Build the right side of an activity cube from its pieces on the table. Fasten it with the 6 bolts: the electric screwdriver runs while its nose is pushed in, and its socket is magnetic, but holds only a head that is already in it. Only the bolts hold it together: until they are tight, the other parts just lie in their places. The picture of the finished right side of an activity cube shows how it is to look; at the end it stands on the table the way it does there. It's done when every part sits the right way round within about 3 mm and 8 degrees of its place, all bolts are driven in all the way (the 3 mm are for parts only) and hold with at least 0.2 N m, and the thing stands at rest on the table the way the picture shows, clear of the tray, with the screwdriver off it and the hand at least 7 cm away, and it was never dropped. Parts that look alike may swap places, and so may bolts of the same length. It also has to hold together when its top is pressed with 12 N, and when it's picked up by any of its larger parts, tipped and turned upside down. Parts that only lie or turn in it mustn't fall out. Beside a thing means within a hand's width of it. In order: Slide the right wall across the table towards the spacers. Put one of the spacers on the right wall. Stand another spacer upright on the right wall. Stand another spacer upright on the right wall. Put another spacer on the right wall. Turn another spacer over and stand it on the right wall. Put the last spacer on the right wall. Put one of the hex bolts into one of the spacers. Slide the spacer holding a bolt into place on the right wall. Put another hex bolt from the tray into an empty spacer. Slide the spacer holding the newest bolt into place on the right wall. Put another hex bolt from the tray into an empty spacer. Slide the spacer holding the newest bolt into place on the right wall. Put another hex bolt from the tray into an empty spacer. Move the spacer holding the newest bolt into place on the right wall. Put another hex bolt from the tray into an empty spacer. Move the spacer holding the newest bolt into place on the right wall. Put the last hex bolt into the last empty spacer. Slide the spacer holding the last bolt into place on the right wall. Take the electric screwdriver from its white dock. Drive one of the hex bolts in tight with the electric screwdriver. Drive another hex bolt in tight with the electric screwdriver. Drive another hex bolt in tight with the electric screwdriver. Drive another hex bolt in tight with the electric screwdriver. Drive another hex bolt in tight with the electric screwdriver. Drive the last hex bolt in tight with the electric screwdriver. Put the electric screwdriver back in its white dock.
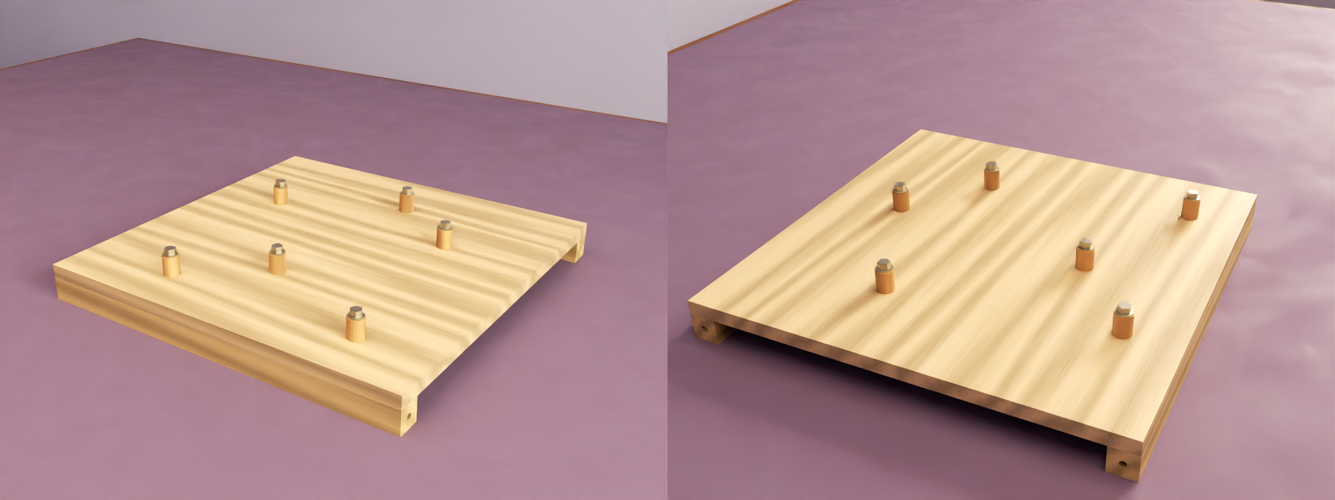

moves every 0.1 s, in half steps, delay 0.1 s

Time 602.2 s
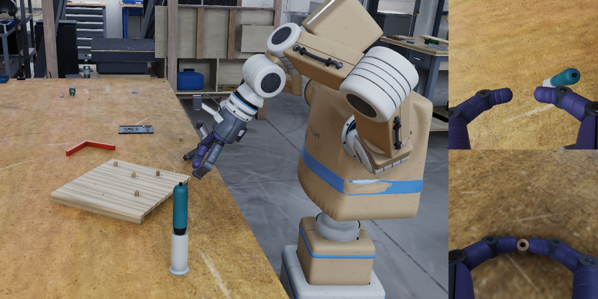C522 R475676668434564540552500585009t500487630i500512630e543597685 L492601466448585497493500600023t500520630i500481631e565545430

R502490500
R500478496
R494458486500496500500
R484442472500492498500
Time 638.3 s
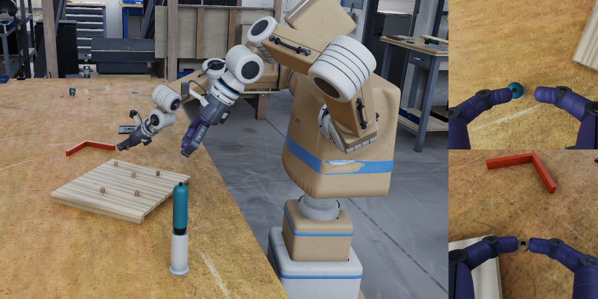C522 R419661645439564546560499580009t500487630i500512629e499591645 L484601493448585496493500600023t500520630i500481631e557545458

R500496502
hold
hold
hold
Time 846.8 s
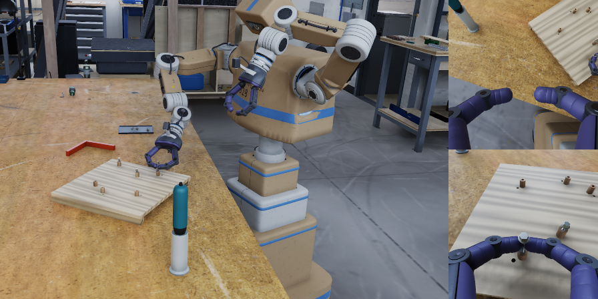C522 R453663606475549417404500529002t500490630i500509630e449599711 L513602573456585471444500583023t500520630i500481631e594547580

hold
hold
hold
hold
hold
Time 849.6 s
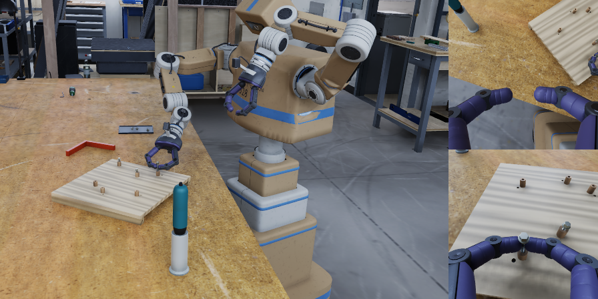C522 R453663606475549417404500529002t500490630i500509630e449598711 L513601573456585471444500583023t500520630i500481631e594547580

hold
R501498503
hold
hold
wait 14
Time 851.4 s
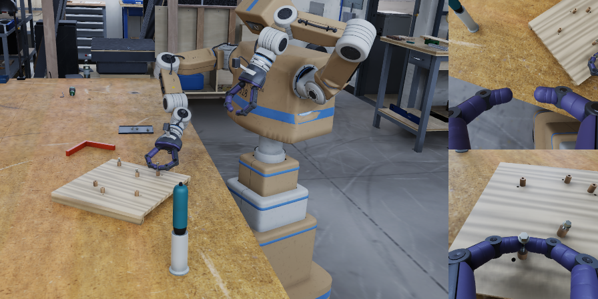C522 R453663606475549417404500529002t500490630i500509630e449599711 L513601573456585471444500583023t500520630i500481631e594547580

hold
hold
hold
hold
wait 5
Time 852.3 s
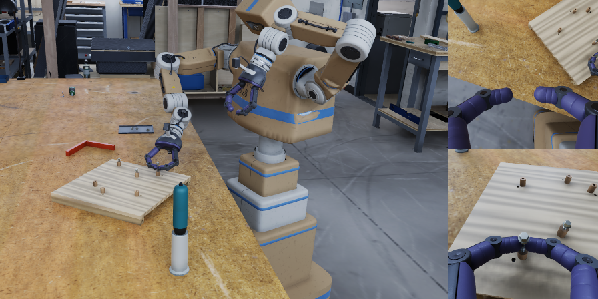C522 R453663606475549417404500529002t500490630i500509630e449599711 L513601573456585471444500583023t500520630i500481631e594547580

R501498503
R501500503
R501502503
Rt500501500
Rt500501500i500499500
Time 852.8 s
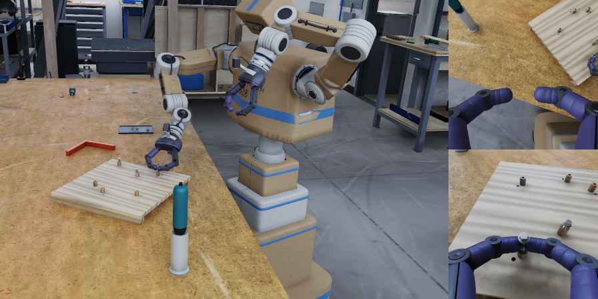C522 R453664606475550417404500529002t500490630i500509630e450599711 L513601573456585471444500583023t500520630i500481631e594547580

R501498503t500499500i500501500
Rt500497500i500503500
Rt500495500i500505500
Rt500491500i500509500
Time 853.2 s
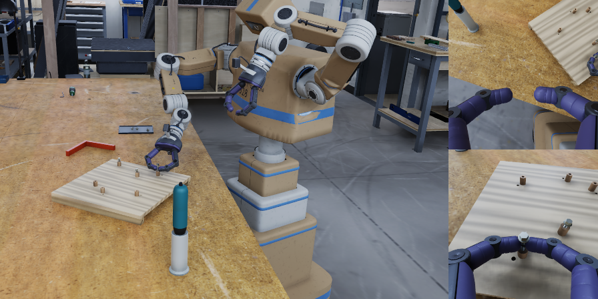C522 R453664606475549417404500529006t500488630i500511630e450599711 L513601573456585471444500583023t500520630i500481631e594547580

hold
hold
hold
hold
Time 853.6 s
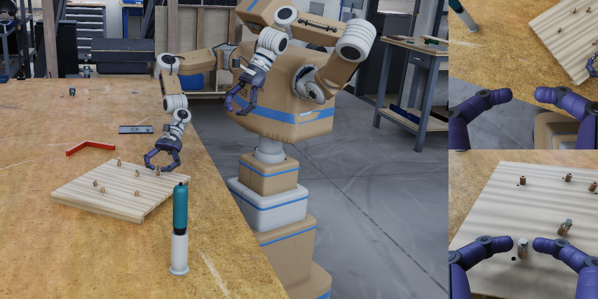C522 R453664606475549417404500529023t500480630i500519631e450599711 L513601573456585471444500583023t500520630i500481631e594547580

hold
R501500503
R502504501
R502508501
R499512502
R499512502
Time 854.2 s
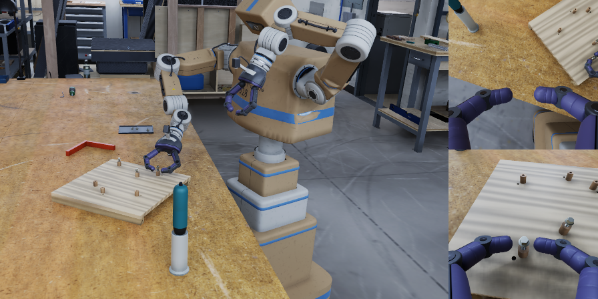C522 R453666606475549417404500529023t500480630i500519631e450601711 L513601573456585471444500583023t500520630i500481631e594547580

R501508503
hold
hold
hold
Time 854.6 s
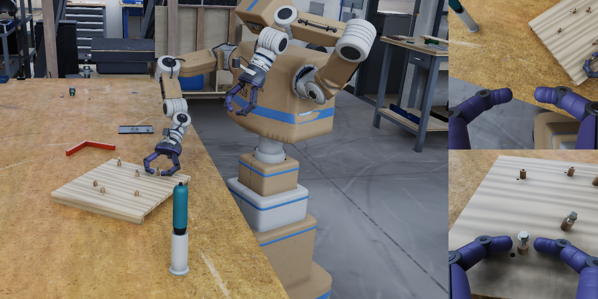C522 R453668606475549417404500529021t500481630i500519631e450602710 L513601573456585471444500583023t500520630i500481631e594547580

hold
hold
hold
hold
hold
hold
R501498503
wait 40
Rt500502500i500499500
Rt500502499i500498499
Rt500503498i500496498
Rt500503499
hold
Ri500498500
Rt500501500
Rt500501500i500498500
Rt500502500i500498500
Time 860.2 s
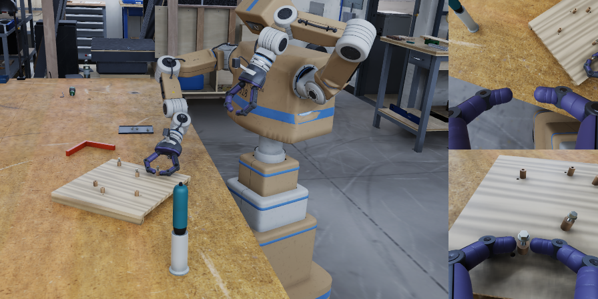C522 R453668606475549417404500529012t500485629i500514629e450602710 L513601573456585471444500583023t500520630i500481631e594547580

hold
Rt500502500i500498500
hold
Ri500498500
R501494503t500502499i500497499
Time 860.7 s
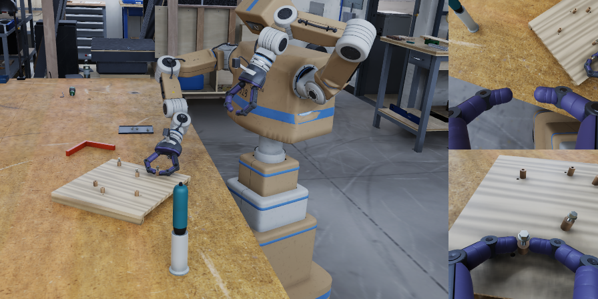C522 R453668606475549417404500529010t500486629i500513629e450602710 L513601573456585471444500583023t500520630i500481631e594547580

R501488503
R501482503
R501478503
R505482503
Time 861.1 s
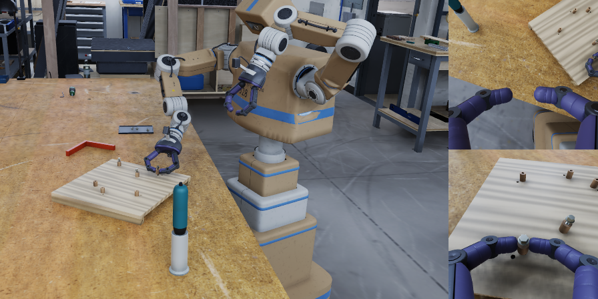C522 R453665606475549417404500529010t500487629i500513629e450600711 L513601573456585471444500583023t500520630i500481631e594547580

R510488506
R515494506
R515496506
R511500504t500502500
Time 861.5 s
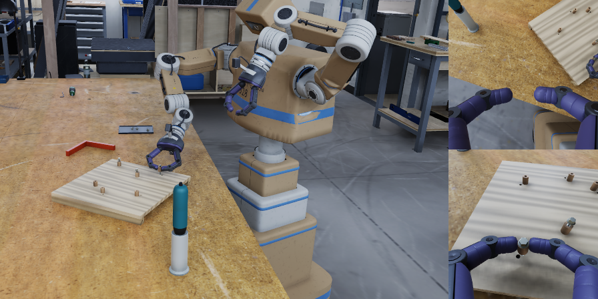C522 R456664607475549417404500529010t500487629i500513629e450599711 L513601573456585471444500583023t500520630i500481631e594547580

R505504503
R502510504i500497499
R501512503
R501510503t500502499
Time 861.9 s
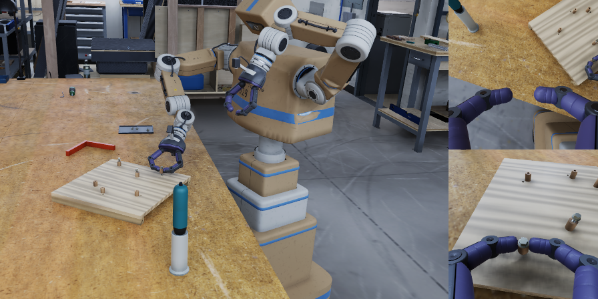C522 R456666607475549417404500529009t500487630i500513630e450601710 L513601573456585471444500583023t500520630i500481631e594547580

R501508503
Rt500501499i500498499
R501500503t500499500i500501500
Rt500497500i500503500
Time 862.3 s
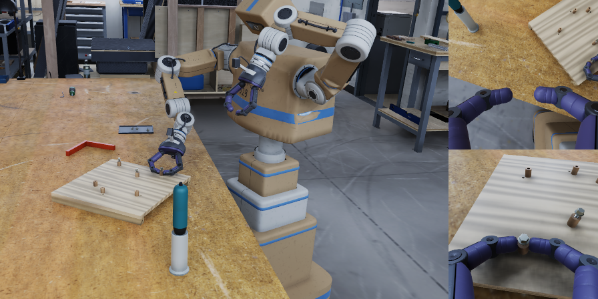C522 R456668607475549417404500529010t500486630i500513630e450602710 L513601573456585471444500583023t500520630i500481631e594547580

Rt500496500i500505500
Rt500494500i500505500
Rt500496500i500504501
hold
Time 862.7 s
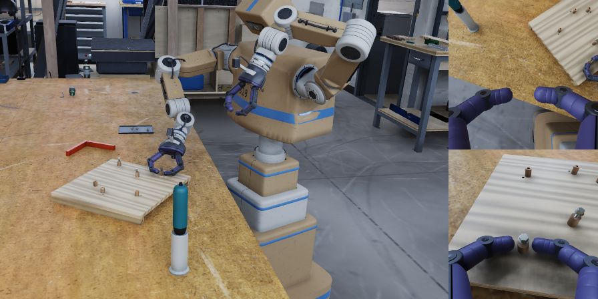C522 R456668607475549417404500529021t500481630i500518630e450602710 L513601573456585471444500583023t500520630i500481631e594547580

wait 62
R501496503
R501490503
R501482503
R501472503
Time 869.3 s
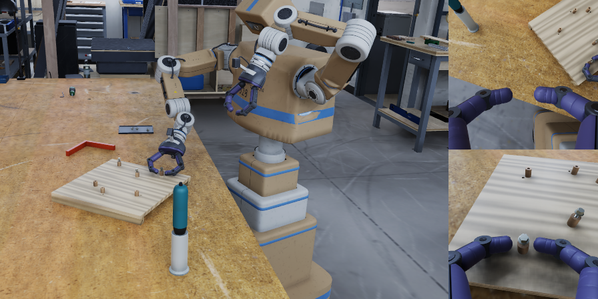C522 R456667607475549417404500529023t500480630i500519630e450601710 L513601573456585471444500583023t500520630i500481631e594547580

R501464503
R498456508499502495500
R495452516498506487500
R487466534499516474500
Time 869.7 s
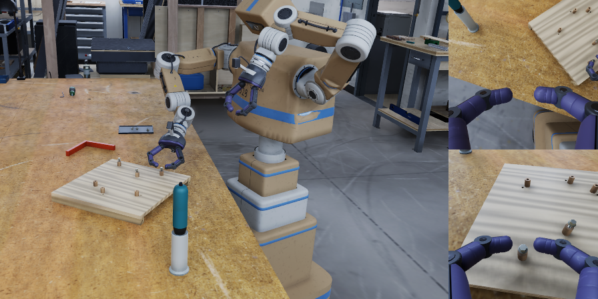C522 R456660608476550417405503530023t500480630i500519630e448596713 L513601573456585471444500583023t500520630i500481631e594547580

R480486553498524460500t500501500
R477498567497532450500
R473500574497536445500i500499500
R471498578498540443500
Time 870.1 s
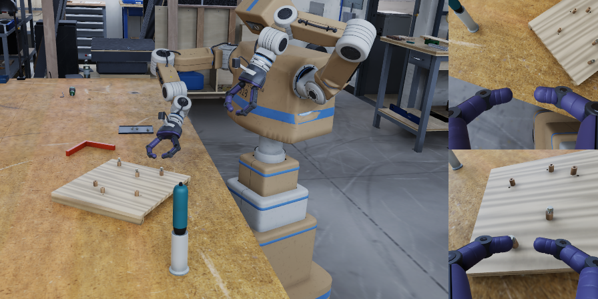C522 R452657619476555420417531546022t500481630i500519631e442597725 L512601573456585471444500583023t500520630i500481631e594547580

R471498581499542442500i500499500
R471498581499544442500
R471498578498544443500
R470498580498548443500
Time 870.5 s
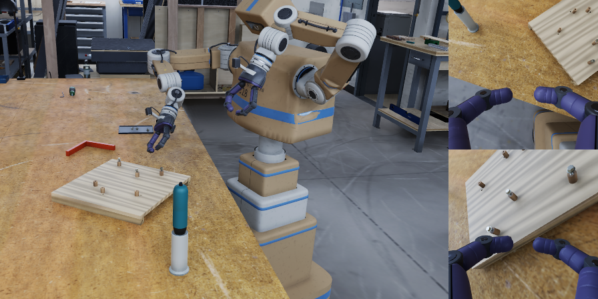C522 R446657635478564426453559566021t500481630i500518630e438598740 L513601573456585471444500583023t500520630i500481631e594547580

R472500579499548446500e492490558
R472498579501550447500t500502499i500497499
R470498580503550448500t500504498i500494497
R470496580503552448500t500501500i500500501
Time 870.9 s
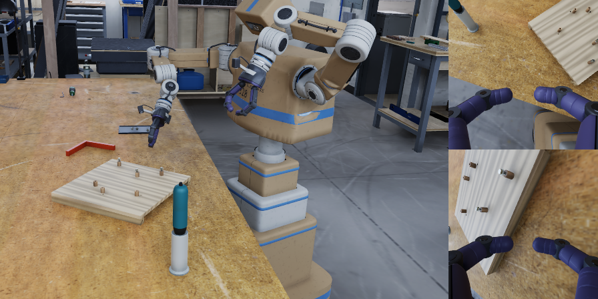C522 R440657652479572433504569573018t500482629i500517630e436596753 L512601573456585471444500583023t500520630i500481631e594548580

R471498581501552450500i500501501
R471498578502554453500
R471498578503554455500t500500501
R471498578503556455500
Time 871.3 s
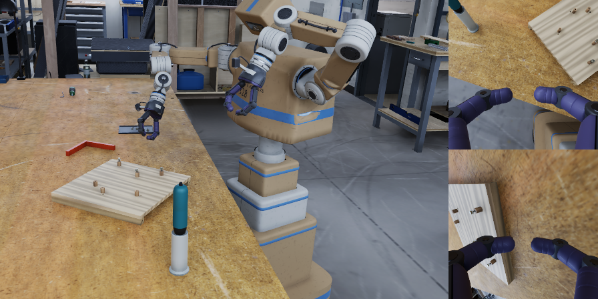C522 R433657668482579441553558562017t500482630i500516630e437595765 L512601573456585471444500583023t500520630i500481631e594548580

R472498576502556457500
R469496577504558458500
R471498578504560458500e512486539
R472500576504562461500t500501500i500499500
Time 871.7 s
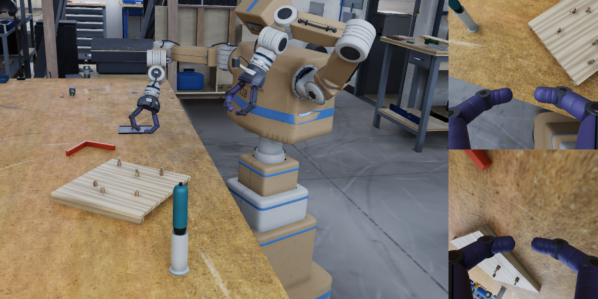C522 R427657685484585449588535532017t500483630i500516630e440593776 L512601573456585471444500583023t500520630i500481631e594548580

R472502576505562464500
R472504576505560464500
R472508576506562466500
R472508576508564467500
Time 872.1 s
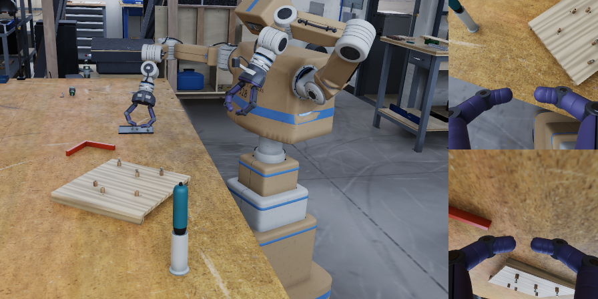C522 R421659701488590458599509490015t500484630i500516630e443592783 L512601573456585471444500583023t500520630i500481631e594548580

R472508576507564469500
R471506578506566471500t500502499i500497499
R471508578507564472500t500504498i500494497
R473508577508566475500t500501500i500500501e506486510
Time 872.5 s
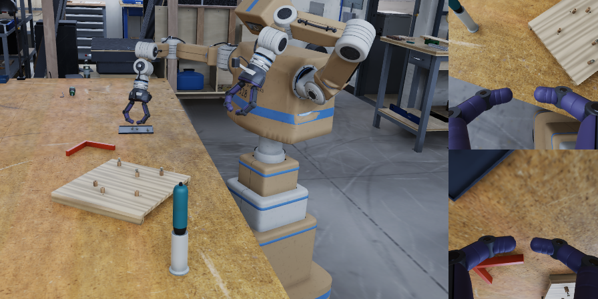C522 R414661718491594467583489445013t500485630i500514630e446592788 L512601573456585471444500583023t500520630i500481631e594548580

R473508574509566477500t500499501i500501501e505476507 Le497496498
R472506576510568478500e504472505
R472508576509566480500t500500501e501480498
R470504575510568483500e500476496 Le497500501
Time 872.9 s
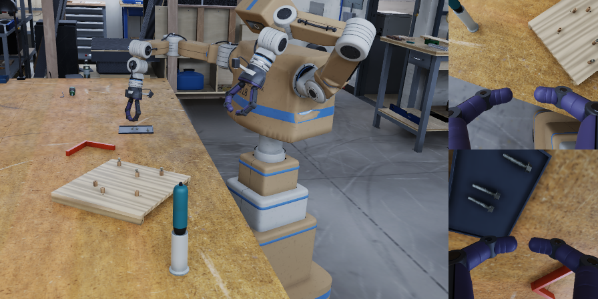C522 R408664734494597476546482413012t500485630i500514630e447588790 L512602573456585471444500583023t500520630i500481631e594547580

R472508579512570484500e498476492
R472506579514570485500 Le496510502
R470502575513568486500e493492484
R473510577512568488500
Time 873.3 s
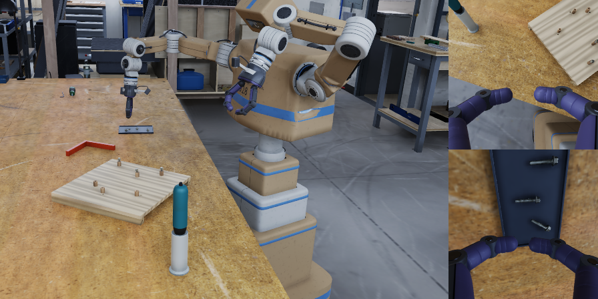C522 R402666751497599486495486401012t500486630i500514630e447586789 L512602573456585471444500583023t500520630i500481631e594548580

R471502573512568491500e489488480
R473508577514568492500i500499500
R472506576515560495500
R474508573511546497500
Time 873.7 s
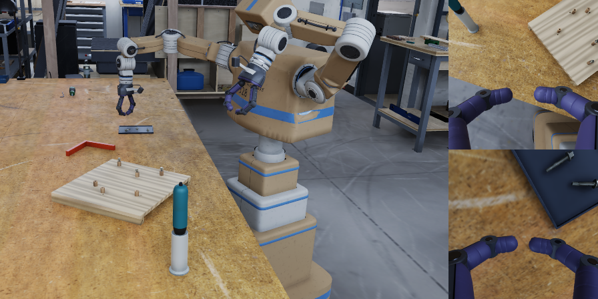C522 R396668767500600495448496414012t500486630i500514630e444585785 L512601573456585470444500583023t500520630i500481631e594547580

R475506566507530500500
R481504552504516500500
R490502533t500501500
R496500514
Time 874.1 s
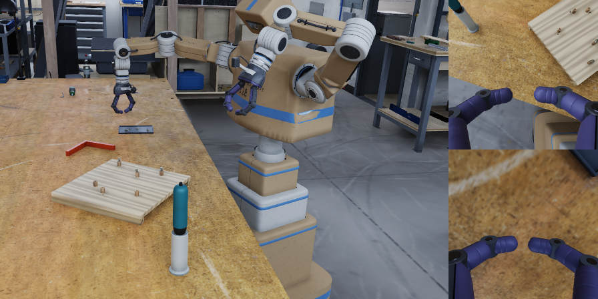C522 R391670780501600499433500426011t500486631i500513630e442587780 L512601573456585470444500583023t500520630i500481631e594547580

hold
hold
R503496499
hold
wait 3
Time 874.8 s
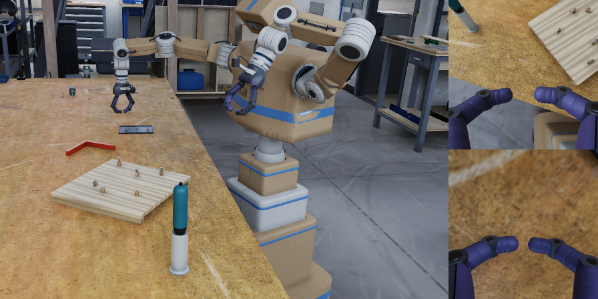C522 R390670781501600500433500426010t500487630i500513630e442587779 L512601573456585471444500583023t500520630i500481631e594547580

hold
B500501499
B502508497
B505519493
B509531488
B512542484
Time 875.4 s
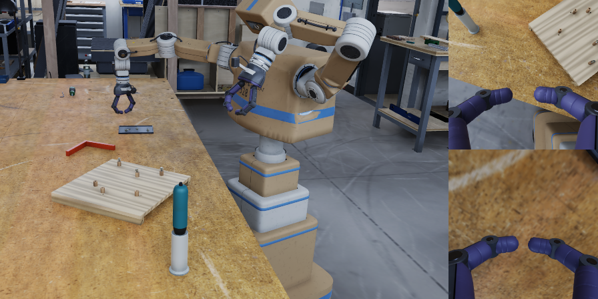C522 R393670779501600499432500427010t500487630i500513630e446587775 L512601569456585471445500583023t500520630i500481631e594548572

B515551480
B517557477
B518563475
B518564475
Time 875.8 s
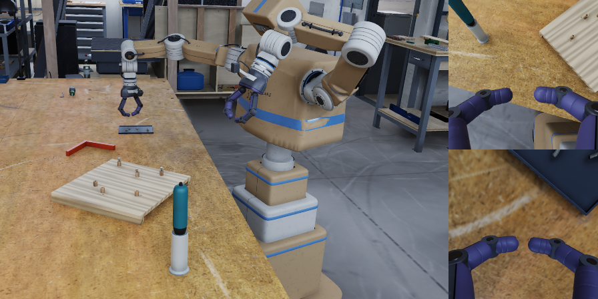C522 R405670766501600499428500431010t500487630i500513630e458587758 L511601550454585474450500587023t500520630i500481631e593547546

B519564475
B518562476
B516555479
B514549481
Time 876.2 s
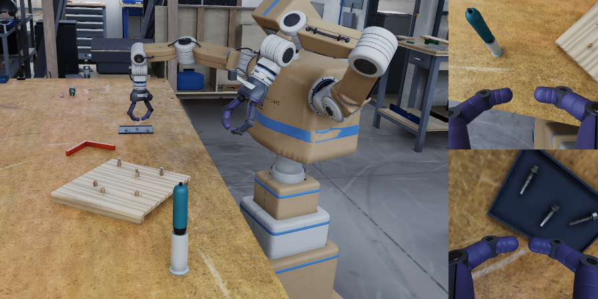C522 R418670751501600499423500436010t500487630i500513630e470587739 L509601527453585477456500590023t500520630i500481631e590547519

B511537485
R503498503 B507526490
B503514495
hold
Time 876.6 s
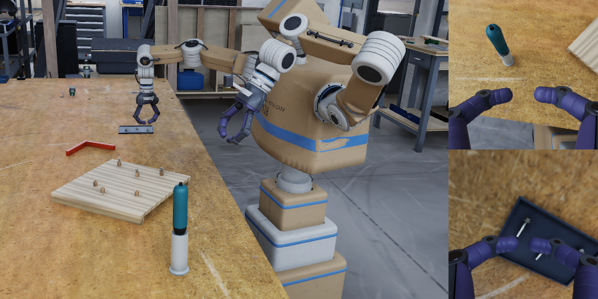C522 R425670742501600500420500439010t500487630i500513630e475587731 L507602515452585479460499592023t500520630i500481631e588547506

hold
hold
hold
hold
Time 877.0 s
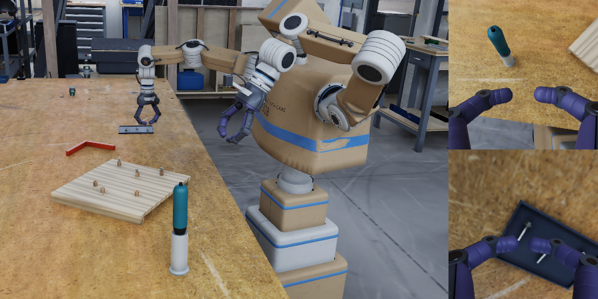C522 R425670742501600499420500439010t500487630i500513630e475587731 L507601515452585479460500592023t500520630i500481631e588547506

hold
hold
hold
hold
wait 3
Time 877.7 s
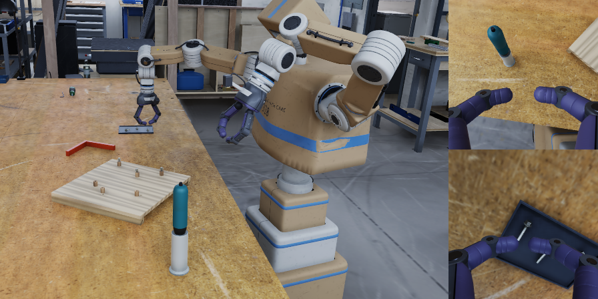C522 R425670742501600499420500439010t500487630i500513630e475587731 L507601515452585479460500592023t500520630i500481631e588547506

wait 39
R503504497
R504512495
R504522495
R505528498
R504524499
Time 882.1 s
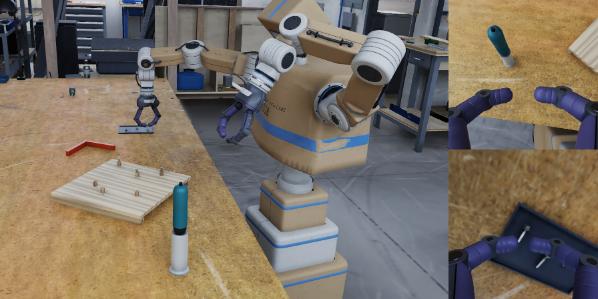C522 R425674741501600500420500440010t500487630i500513630e475590731 L507601515452585479460500592023t500520630i500481631e588547506

R504514499
R504506499
hold
hold
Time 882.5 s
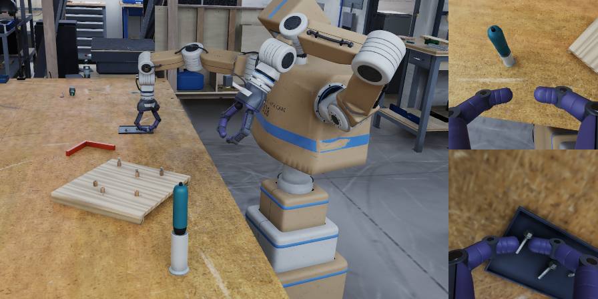C522 R425677742501600500420500439009t500488629i500513630e475591731 L507601515452585479460500592023t500520630i500481631e588547506

Rt500498501
hold
Rt500498502
Rt500498502
Rt500497503
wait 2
R503498499t500497503
Rt500500501i500499500
Rt500502499i500496498
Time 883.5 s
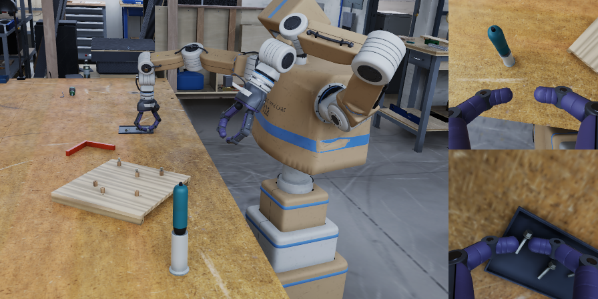C522 R425676741501600500421501439010t500487630i500513630e475591730 L507601515452585479460500592023t500520630i500481631e588547506

R504498499t500505498i500493497
Rt500505498i500493497
Rt500503499
Rt500502499i500496498
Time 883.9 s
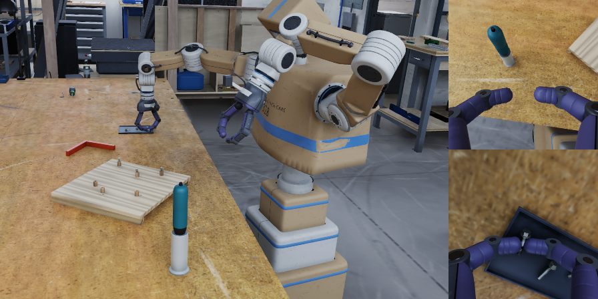C522 R425677742501600499420500439000t500491628i500508628e475591731 L507601515452585479460500592023t500520630i500481631e588547506

Rt500502499
Rt500503499i500495498
R503498499
hold
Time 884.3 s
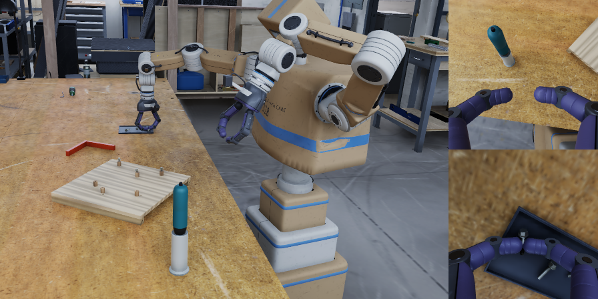C522 R425677742501600499420500439000t500491628i500508628e475591731 L507601515452585479460500592023t500520630i500481631e588547506

Rt500504499i500494498
hold
R504498499
Ri500494497
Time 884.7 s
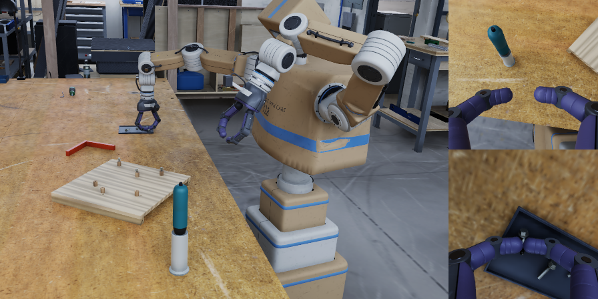C522 R425677741501600499420500439000t500491629i500508629e475591731 L507601515452585479460500592023t500520630i500481631e588547506

hold
hold
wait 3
Re490528486
hold
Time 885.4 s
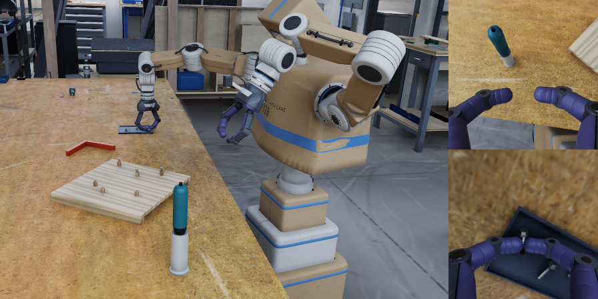C522 R424676741500600499421500439000t500492629i500508629e475592730 L507601515452585479460500592023t500520630i500481631e588547506

Ri500493496
hold
R504496499
R504492499
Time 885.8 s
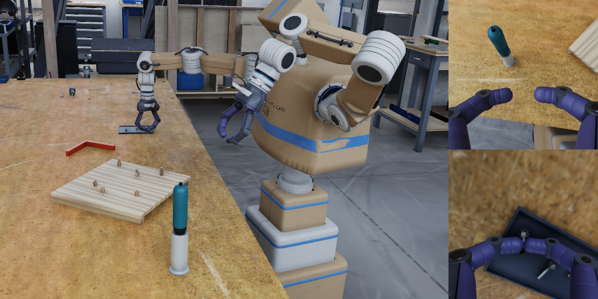C522 R425677742501600499420500440000t500492629i500508629e474594730 L507601515452585479460500592023t500520630i500481631e588547506

R503484499
R503476497500498500500
R503474497502494501500
R504476495502482501500e504478506
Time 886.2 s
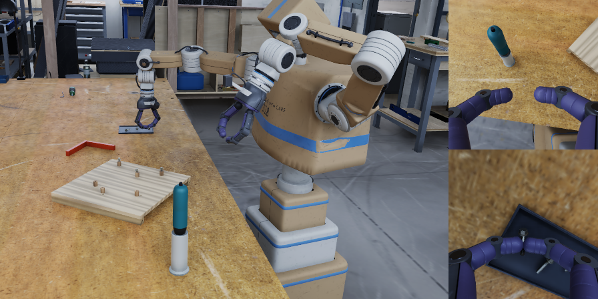C522 R425673741501600500422500438000t500492629i500507629e475592730 L507601515452585479460500592023t500520630i500481631e588547506

R505480493504466501500
R505488491506452500500e506478508
R506494489506440500500
R506496489507434498500
